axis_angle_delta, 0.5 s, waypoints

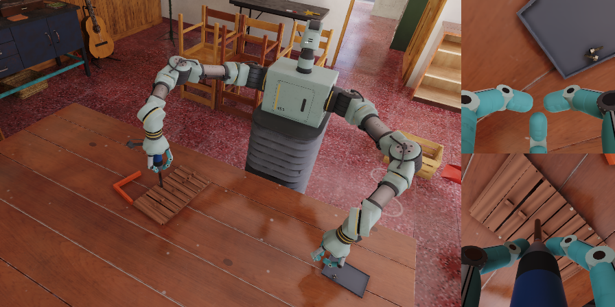R 597 -352 170, -1 3 -100, -99 -11 0, 21, tips 0 -18 146, 17 8 146, -17 8 146. L 587 324 53, 5 -23 -97, 24 95 -21, 14, tips 0 15 133, 13 -7 133, -13 -7 132. Base. Camera 1290 244 997, -71 -30 -64, -45 89 8

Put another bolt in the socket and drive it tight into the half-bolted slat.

right position: 1.2 -5.4 -2.0; rotation: -0.28 -0.08 0.96 9.0; gripper: 0.6; thumb: -0.2 1.9 -1.0; index: -2.9 -1.5 -2.1; middle: 2.9 -1.4 -2.0
left position: 1.8 6.1 -1.1; rotation: 0.19 0.16 0.97 53.2; gripper: 1.4; thumb: 0.0 0.0 0.0; index: 0.1 -0.1 0.0; middle: 0.0 0.0 0.0
base: 0.0 0.0 0.0
